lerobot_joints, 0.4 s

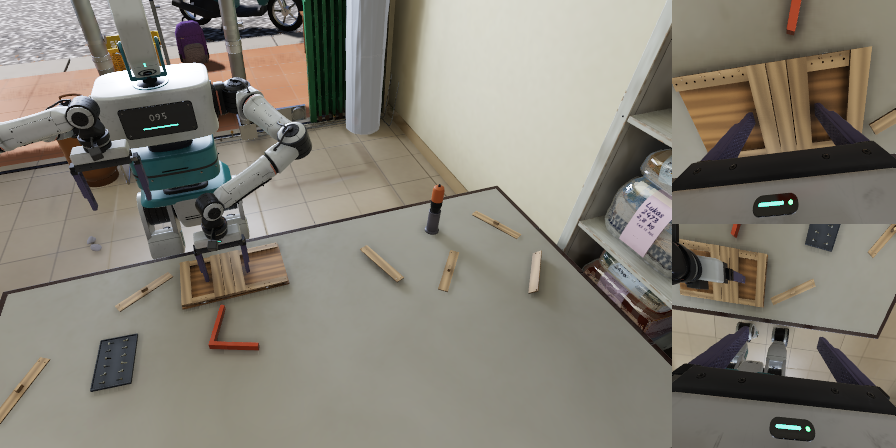R joints 106 39 -79 120 -68 102 -96, 338 -131 1043, 0 0 -100, 0 -100 0, 128. L joints 85 26 -106 97 -97 72 73, 439 95 779, 0 0 -100, 0 -100 0, 112. Torso joints 335. Base. Camera 1397 165 1761, -72 21 -66, 30 96 -2
{"right_j1.pos": 106.3, "right_j2.pos": 38.9, "right_j3.pos": -78.9, "right_j4.pos": 119.8, "right_j5.pos": -68.0, "right_j6.pos": 101.6, "right_j7.pos": -95.5, "right_grip.pos": 100, "left_j1.pos": 85.4, "left_j2.pos": 26.4, "left_j3.pos": -106.3, "left_j4.pos": 97.4, "left_j5.pos": -96.8, "left_j6.pos": 72.3, "left_j7.pos": 72.9, "left_grip.pos": 88, "t1.pos": 335.0, "forward.pos": 0.0, "left.pos": 0.0, "turn_left.pos": 0.0}

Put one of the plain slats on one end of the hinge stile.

{"right_j1.pos": 106.3, "right_j2.pos": 38.9, "right_j3.pos": -78.9, "right_j4.pos": 119.9, "right_j5.pos": -68.0, "right_j6.pos": 101.6, "right_j7.pos": -95.5, "right_grip.pos": 100, "left_j1.pos": 86.9, "left_j2.pos": 27.0, "left_j3.pos": -105.4, "left_j4.pos": 98.6, "left_j5.pos": -95.5, "left_j6.pos": 73.7, "left_j7.pos": 73.0, "left_grip.pos": 88, "t1.pos": 335.0, "forward.pos": 0.1, "left.pos": 0.0, "turn_left.pos": 0.0}
